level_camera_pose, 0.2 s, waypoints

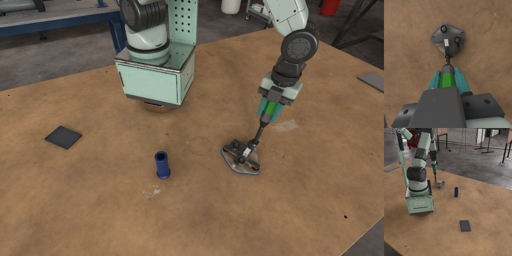R 246 413 434, 0 100 0, -81 0 59, 33. Camera 605, 2 75 67, 100 -3 0
R561603359500600500419500559033

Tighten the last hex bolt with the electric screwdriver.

R561604358500600500420500560000
